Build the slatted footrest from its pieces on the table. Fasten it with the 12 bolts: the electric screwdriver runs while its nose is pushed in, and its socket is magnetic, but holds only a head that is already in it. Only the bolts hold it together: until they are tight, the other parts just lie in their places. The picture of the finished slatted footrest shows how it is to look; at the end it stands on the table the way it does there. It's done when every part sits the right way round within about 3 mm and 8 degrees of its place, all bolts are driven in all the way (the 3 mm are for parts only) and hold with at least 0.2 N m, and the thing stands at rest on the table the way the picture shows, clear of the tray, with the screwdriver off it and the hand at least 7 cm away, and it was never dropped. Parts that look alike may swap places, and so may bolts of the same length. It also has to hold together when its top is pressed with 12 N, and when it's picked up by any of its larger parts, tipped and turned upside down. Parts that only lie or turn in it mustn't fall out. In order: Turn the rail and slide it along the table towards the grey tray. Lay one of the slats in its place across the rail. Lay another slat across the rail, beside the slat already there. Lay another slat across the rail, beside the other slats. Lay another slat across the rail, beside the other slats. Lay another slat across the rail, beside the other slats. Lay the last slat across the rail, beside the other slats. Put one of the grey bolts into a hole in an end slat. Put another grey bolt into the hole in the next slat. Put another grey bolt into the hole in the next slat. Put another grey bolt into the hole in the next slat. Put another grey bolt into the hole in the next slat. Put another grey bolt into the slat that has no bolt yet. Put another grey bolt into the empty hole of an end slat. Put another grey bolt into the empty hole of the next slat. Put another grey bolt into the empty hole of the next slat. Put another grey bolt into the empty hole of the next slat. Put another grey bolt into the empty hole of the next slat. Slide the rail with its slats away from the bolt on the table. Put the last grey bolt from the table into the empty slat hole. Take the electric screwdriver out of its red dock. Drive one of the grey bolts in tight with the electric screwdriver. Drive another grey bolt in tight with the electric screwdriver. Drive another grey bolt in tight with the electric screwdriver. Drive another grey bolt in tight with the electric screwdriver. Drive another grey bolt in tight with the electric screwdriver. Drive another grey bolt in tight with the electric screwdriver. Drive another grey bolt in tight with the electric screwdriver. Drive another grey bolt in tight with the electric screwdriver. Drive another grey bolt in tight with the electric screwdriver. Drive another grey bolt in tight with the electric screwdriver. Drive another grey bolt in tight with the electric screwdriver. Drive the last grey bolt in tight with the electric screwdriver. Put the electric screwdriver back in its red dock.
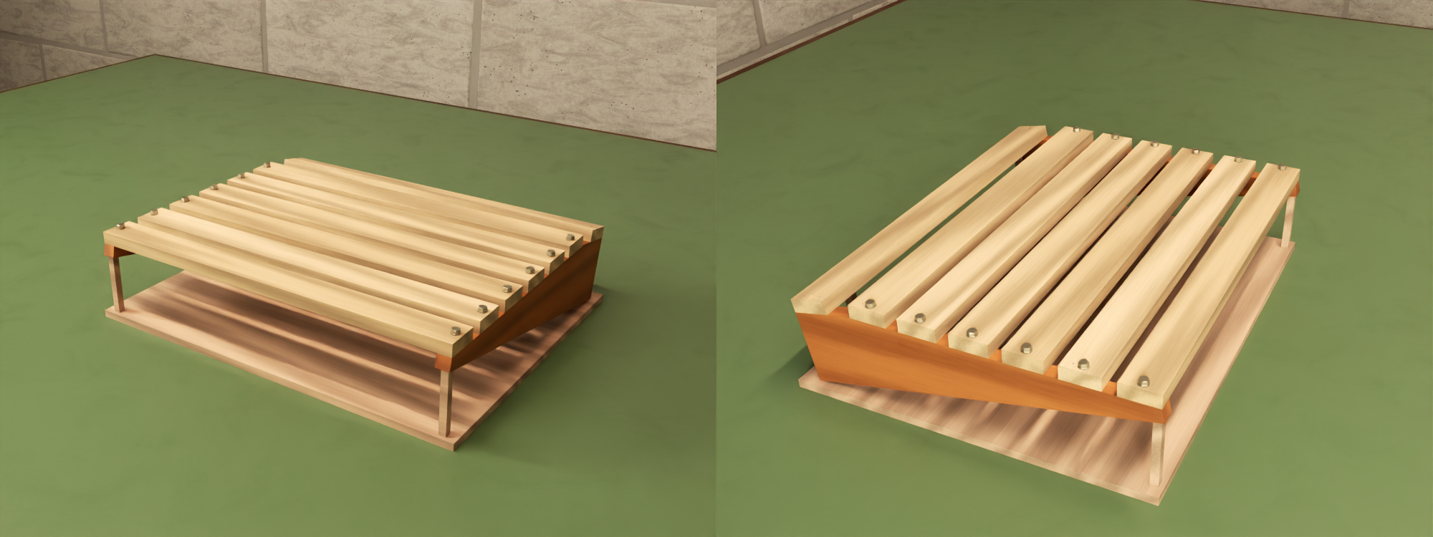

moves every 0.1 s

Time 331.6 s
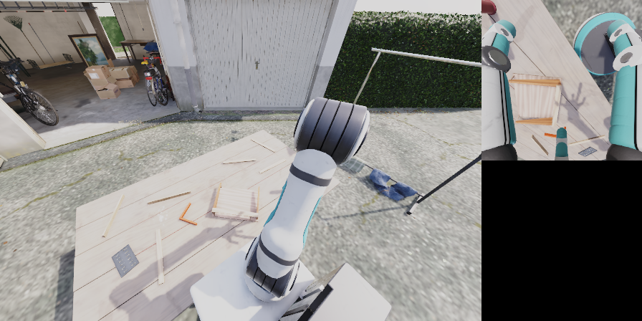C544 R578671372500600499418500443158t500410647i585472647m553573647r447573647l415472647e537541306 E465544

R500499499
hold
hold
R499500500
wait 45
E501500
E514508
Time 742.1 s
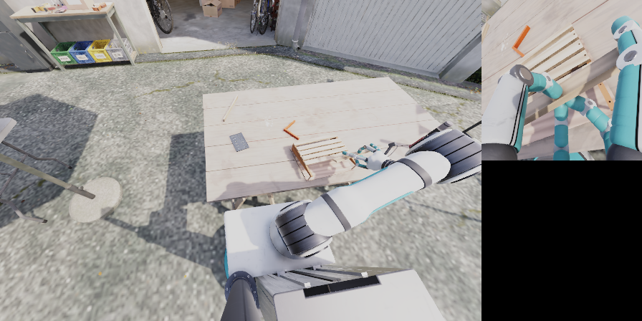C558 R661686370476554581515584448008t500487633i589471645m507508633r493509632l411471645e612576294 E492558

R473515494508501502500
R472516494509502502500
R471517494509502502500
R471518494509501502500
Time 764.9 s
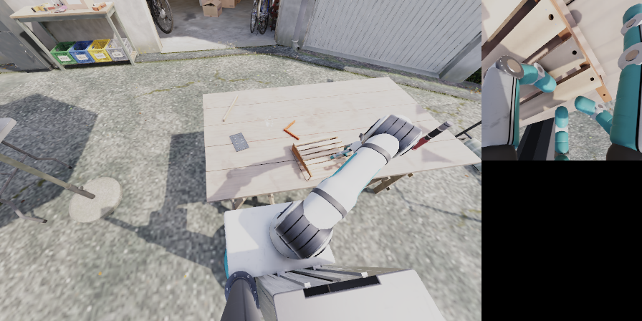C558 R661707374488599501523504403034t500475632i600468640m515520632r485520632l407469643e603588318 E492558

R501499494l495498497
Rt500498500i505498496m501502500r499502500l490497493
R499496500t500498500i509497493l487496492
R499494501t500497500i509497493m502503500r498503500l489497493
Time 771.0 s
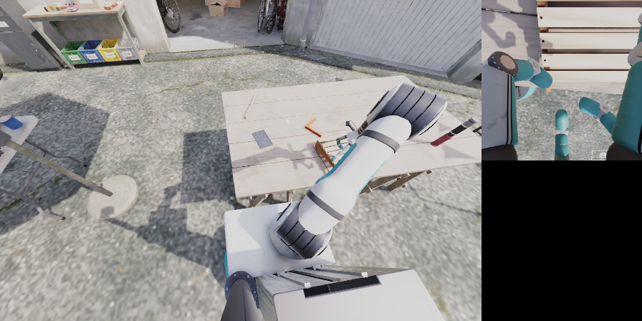C558 R646684374500600499576500435046t500469632i613464629m518525632r482525632l388464630e591562315 E492558

B499570499
B498572499
B498573500
B498574500
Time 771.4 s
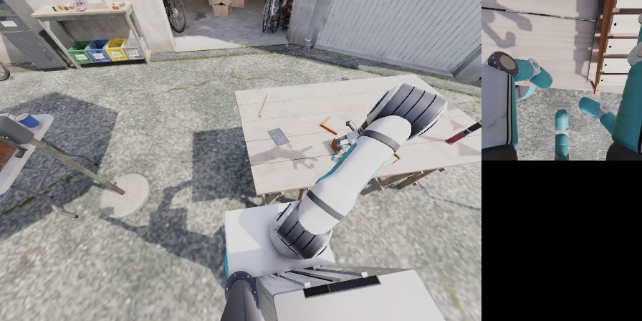C558 R647683374500600499576500435046t500469632i613464629m518525632r482525632l388464630e592562315 E492558

B499574500
B499573500
B499571500
B498569500
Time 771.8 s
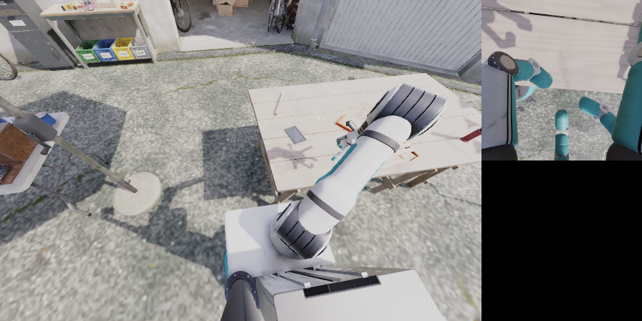C558 R647684374500600499576500435046t500469632i613464629m518525632r482525632l388464630e592563315 E492558

B498565500
B499561500
B499557500
B499552500
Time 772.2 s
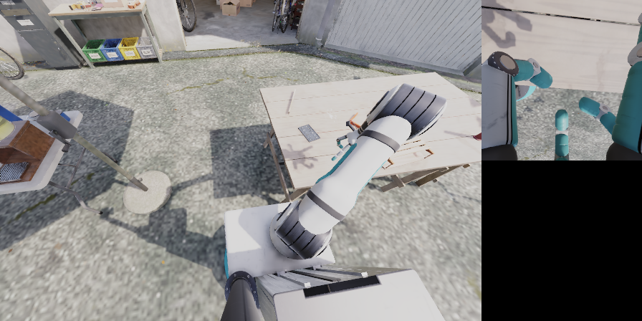C558 R647684374500600499576500435046t500469632i613464629m518525632r482525632l388464630e592563315 E492558

B499547500
B499540500
B499533500
B500526500
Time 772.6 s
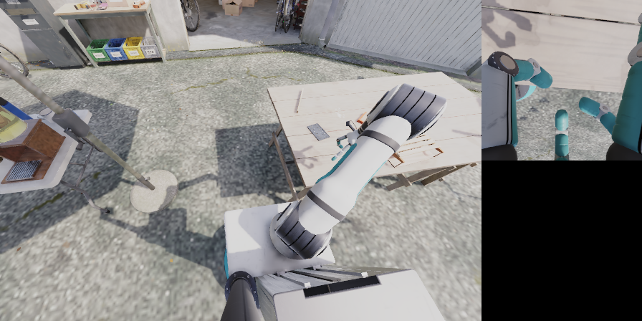C558 R647683374500600499576499435046t500469632i613464629m518525632r482525632l388464630e590563315 E492558

B500519500
B500512500
hold
B502501500
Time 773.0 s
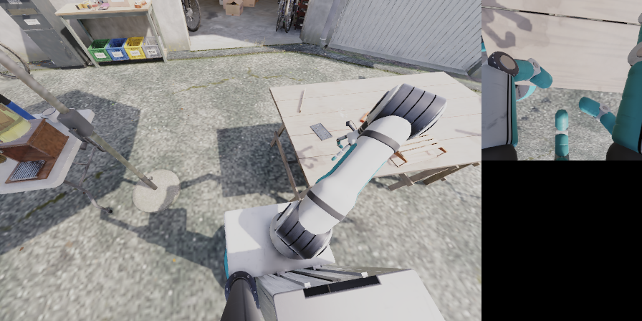C558 R647683374500600499576499435046t500469632i613464629m518525632r482525632l388464630e589563314 E492558

B506499500
B510500500
B515500500
B519500500
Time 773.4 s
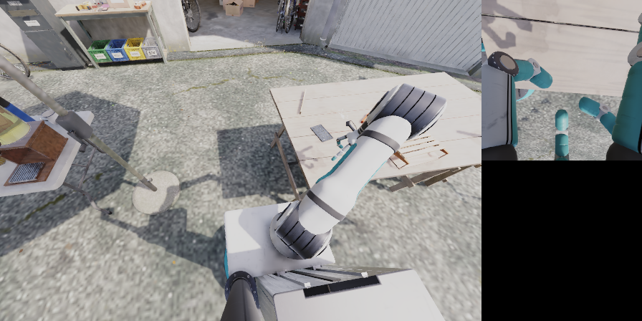C558 R647683374500600500576500435046t500469632i613464629m518525632r482525632l388464630e589563314 E492558

B523500500
B526500500
B530500500
B533500501
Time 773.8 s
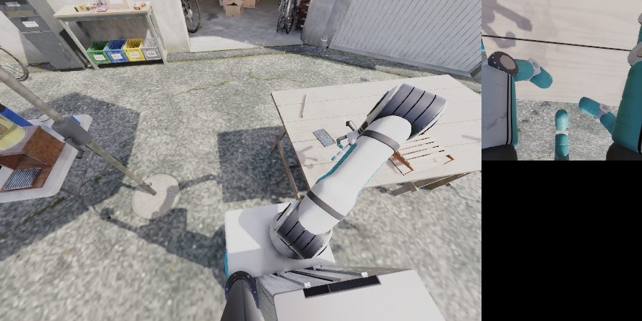C558 R647684374500600500576500435046t500469632i613464629m518525632r482525632l388464630e589563313 E492558

B536501501
B540501500
B543500500
B546500501
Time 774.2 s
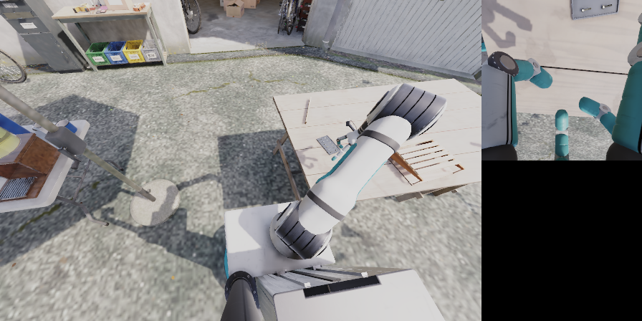C558 R647684374500600499576500435046t500469632i613464629m518525632r482525632l388464630e589563312 E492558

B548500501
B551500500
B553500500
B555501501
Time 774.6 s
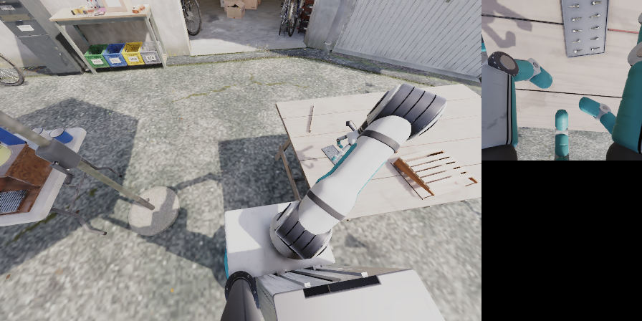C558 R647684374500600499576500435046t500469632i613464629m518525632r482525632l388464630e589563312 E492558

B556501501
B557501501
B558500501
B559500501
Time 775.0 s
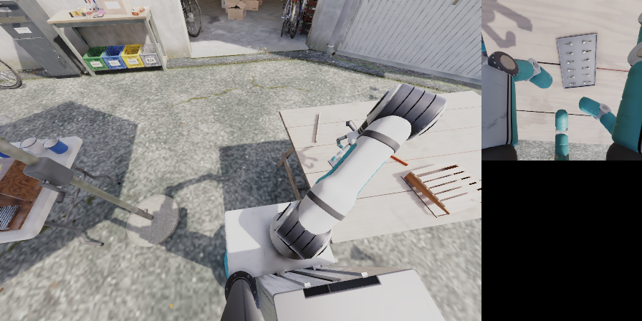C558 R647684374500600499576500435046t500469632i613464629m518525632r482525632l388464630e589563311 E492558

B559500500
B559501500
B559501501
B559500501
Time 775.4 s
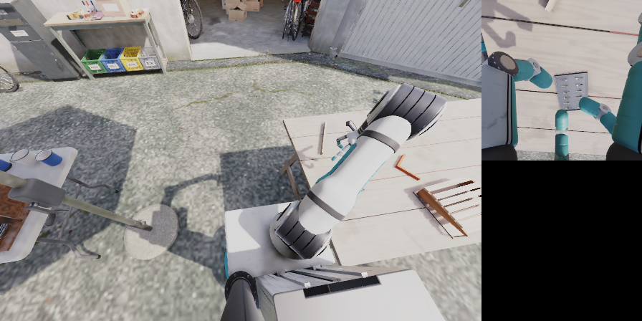C558 R647684374500600499576500435046t500469632i613464629m518525632r482525632l388464630e589563311 E492558

B558500501
B557500500
B556500500
B554500501
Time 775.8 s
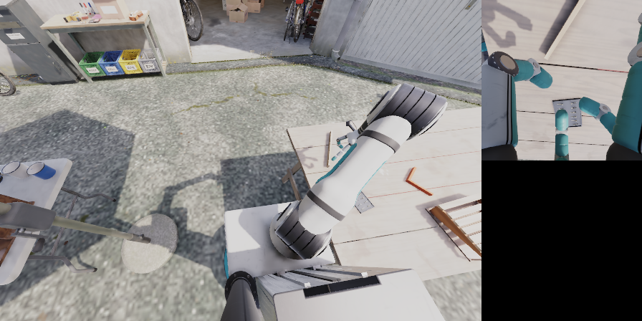C558 R647684374500600499576500435046t500469632i613464629m518525632r482525632l388464630e588563314 E492558

B552501501
B550501501
B548500500
B545500500
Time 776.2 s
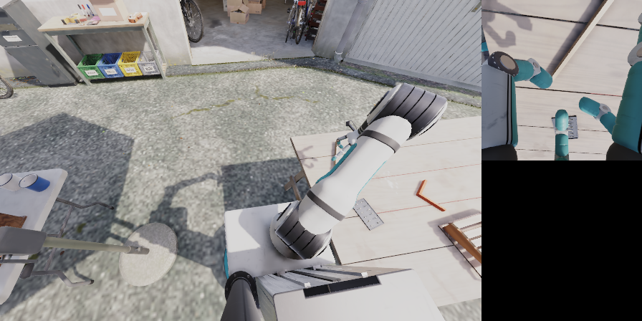C558 R647684374500600499576500435046t500469632i613464629m518525632r482525632l388464630e589562312 E492558

B542500501
B539501501
B535500500
B532500500
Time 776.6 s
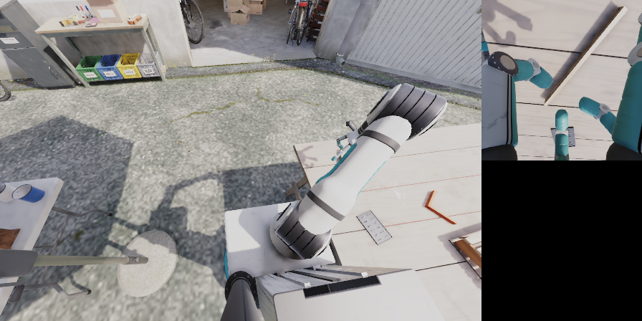C558 R647684374500600499576500435046t500469632i613464629m518525632r482525632l388464630e589562312 E492558

B529500501
B525500500
B521500500
B517500500
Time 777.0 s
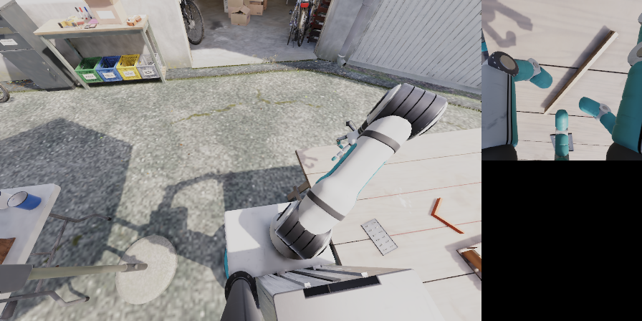C558 R647684374500600499576500435046t500469632i613464629m518525632r482525632l388464630e589562313 E492558

B513500500
B509500500
hold
hold
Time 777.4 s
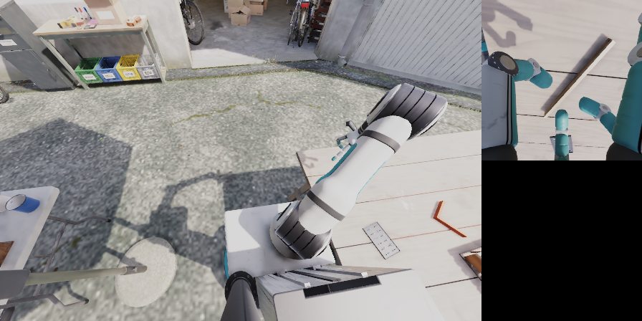C558 R647684374500600499576500435046t500469632i613464629m518525632r482525632l388464630e588562314 E492558

hold
hold
hold
hold
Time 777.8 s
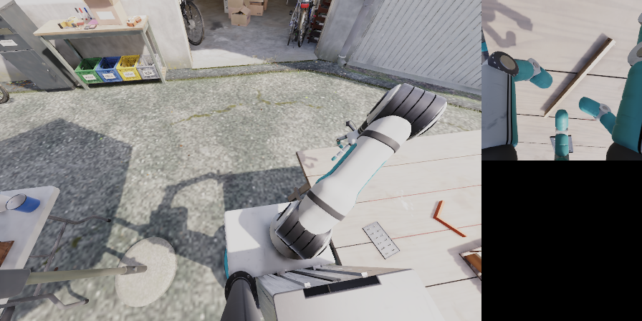C558 R647684374500600499576500435046t500469632i613464629m518525632r482525632l388464630e588563314 E492558

hold
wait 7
E490499
E468497
E437493
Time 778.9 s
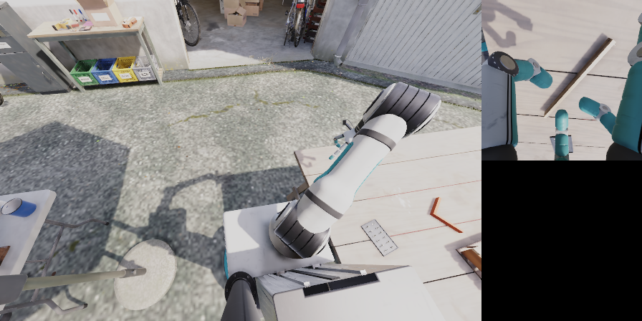C558 R644684377500600499577500437046t500469632i613464629m518525632r482525632l388464630e587563316 E491558

E405490
E377486
E356484
E344483
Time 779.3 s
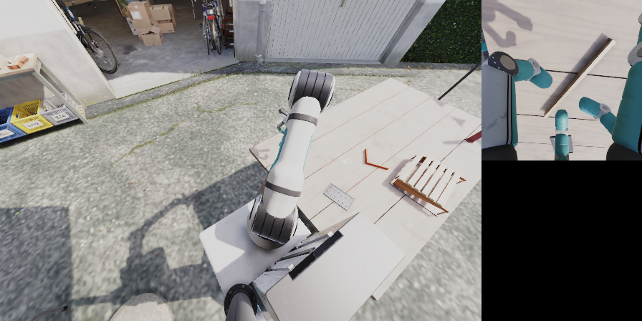C555 R558685427500600499598500480046t500469632i613464629m518525632r482525632l388464630e536564347 E463555

E340483
E346483
E361485
E385487
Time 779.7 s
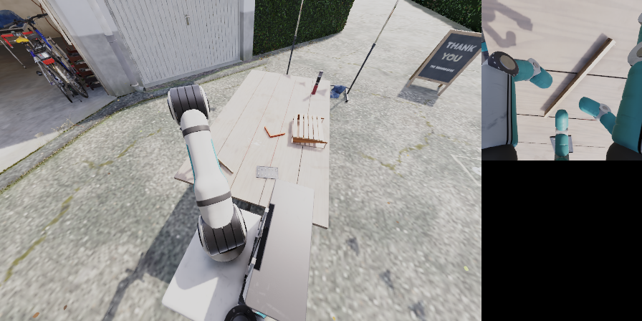C551 R437686426501600500593500538046t500469632i613464629m518525632r482525632l388464630e464565347 E429551

E416491
E450494
hold
hold
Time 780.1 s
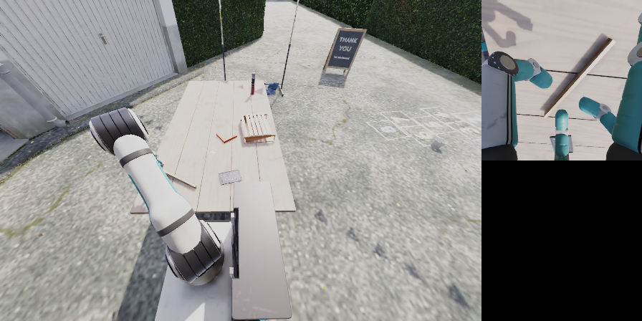C549 R371687391501600500573500568046t500469632i613464629m518525632r482525632l388464630e423566327 E409549

hold
hold
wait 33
R502501501501499501500
R504505506502496504500
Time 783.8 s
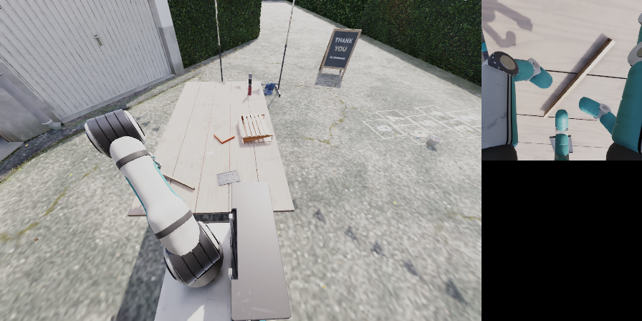C549 R369688390500600500572500569046t500469632i613464629m518525632r482525632l388464630e423566326 E408549

R507512512505493507500
R511520519507489511500
R512525522509486513500
R513526524510485514500
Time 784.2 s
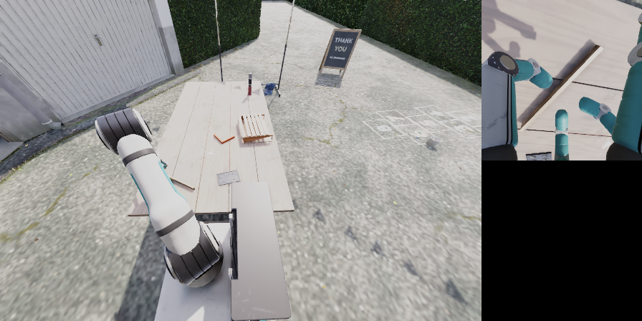C549 R372696398486599508561503579046t500469632i613464629m518525632r482525632l388464630e426567330 E408549

R512523521510487512500
R510516515508491509500
R506509509505495505500
hold
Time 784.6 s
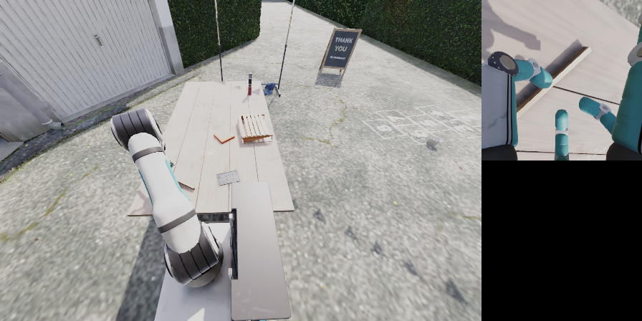C549 R375703405472595515549501587046t500469632i613464629m518525632r482525632l388464630e430570335 E408549

R501500500501499501500
hold
hold
hold
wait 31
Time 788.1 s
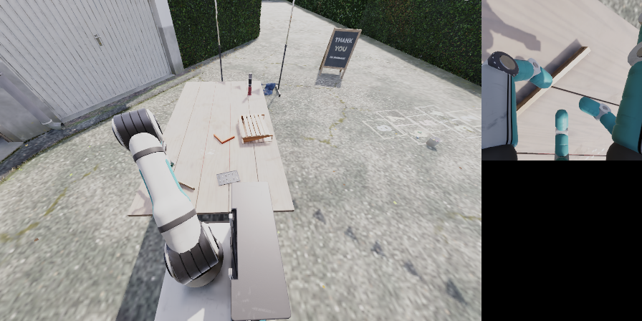C549 R375704405470594516548500588046t500469632i613464629m518525632r482525632l388464630e430571335 E408549

R503500499500500499500t500502500m498498500r502498500l499499499
R508504498498500496500t500504500m497496500r503496500
R515510495495499491500
R524516493492499485500m498497500r502496500l499500499
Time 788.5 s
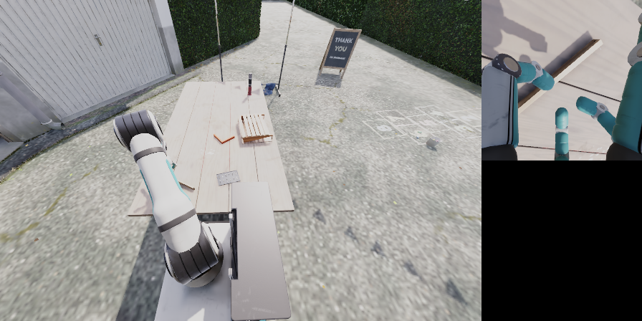C549 R380707404479597511547501588038t500472632i613464629m516521632r484522633l387463629e429572336 E408549

R528520492491499482500t500504500m498497500r502497500
R527522492492499484500t500502499i499500500m499499499r501499499l500501500
R521521493494499488500t500504498i496501503m498498498r502498498l502501502
R513515496497499493500t500505497i494502505m497496497r503496497l505501504
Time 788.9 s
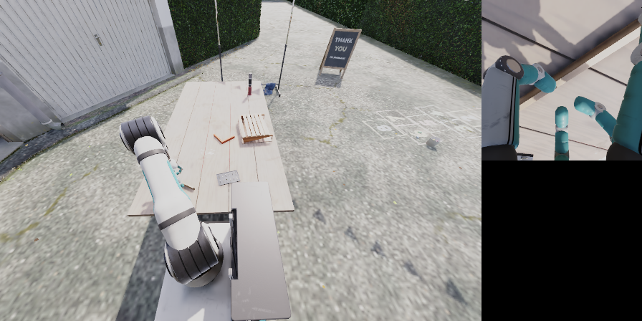C549 R390716401499600500546501589032t500476631i610464631m514519631r486519631l390465632e427579340 E408549

R505509498i494502505m498497498l507502505
R502504498t500503499i494502505l507502505
Rt500497503i504499497m502502503r498502503l496499497
Ri507498494r498503503
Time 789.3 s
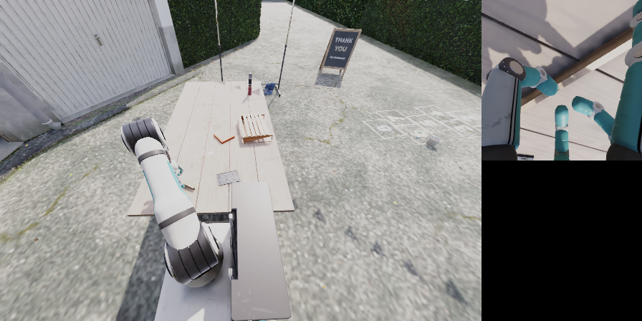C549 R391718401500600500546500589028t500478631i608465634m513518631r487517631l398467638e427581340 E408549

hold
Rt500499501
Rl496499496
Rl496499496
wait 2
Rl494498494
hold
Rl496498496
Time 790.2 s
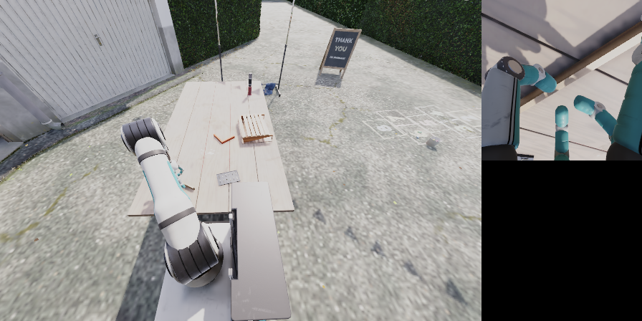C549 R391718401500600500546500589032t500476633i613464629m514519633r486519633l390465632e427581340 E408549

Rl496498496
hold
hold
hold
Rl498500498
hold
hold
hold
Rl497499497
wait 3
R500505499l498499498
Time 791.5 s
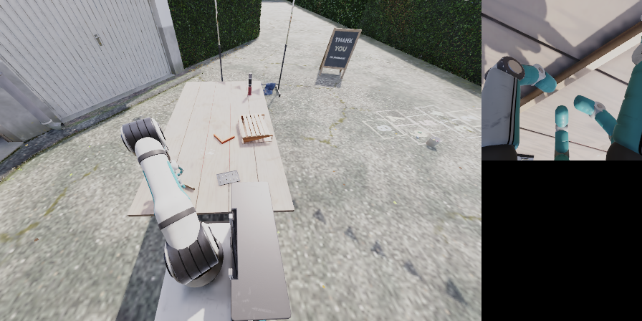C549 R391718401500600500546500589032t500476633i613464629m514519633r486519633l388464630e427581340 E408549

R500512499
R500514499
R500512499l500500499
R501508500
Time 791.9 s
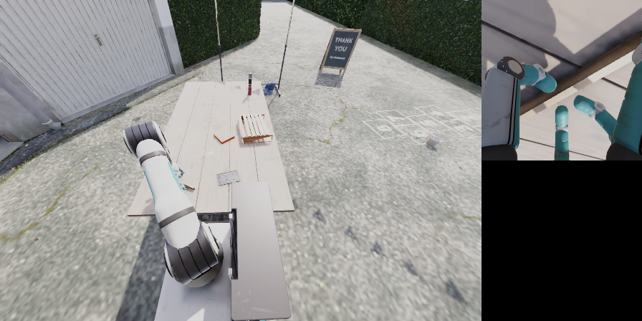C549 R391724401500600500546500589032t500476633i613464629m514519633r486519633l388464630e426585342 E408549

R501506500
Rl497499497
R501500499l496499496
Rt500501500m499499500r501499500l497499497
Rt500505500m497496500r503496500
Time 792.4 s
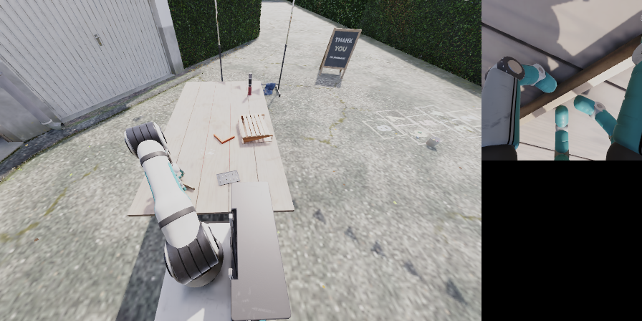C549 R391725401500600500546500589031t500476633i613464629m514519633r486519633l390464632e426587342 E408549

Rt500505500
Rt500505500m497496500r503496500
Rt500505500m497496500r503496500
Rt500505500m497496500r503496500
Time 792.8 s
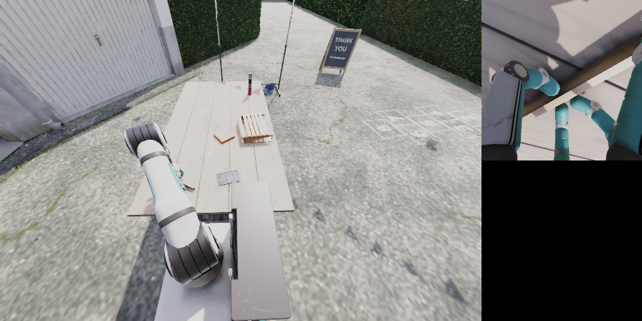C549 R391725401500600500546500589020t500482633i613464629m511514633r490515633l390464632e426587342 E408549

Rt500505500m497496500r503496500
Rt500505500m497496500r503496500
Rt500505500m497496500r503496500
Rt500500499m496495500r503495500
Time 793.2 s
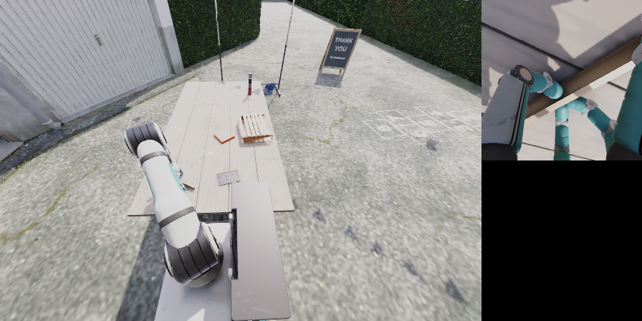C549 R391725401500600500546500589010t500488633i613464629m508510634r493511633l390464632e426587342 E408549

Rt500503497i499500501m498497497r502497497
Rt500507494i497501503m496495494r503495494l501500500
Rt500512491i494502505m495494492r505494492l503501503
Ri494502505m495493493l505502504
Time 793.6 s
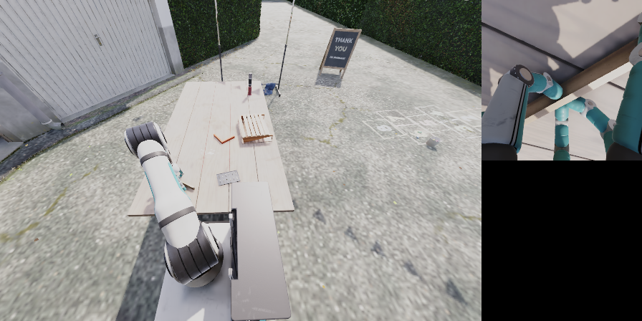C549 R391725401500600500546500589008t500488632i610464631m507510633r493510633l393465635e426587342 E408549

Ri494502505r505492493l505502504
R500498499t500510493i494502505l505501503
Ri494502504l506502504
Ri494502504m496491493l505502504
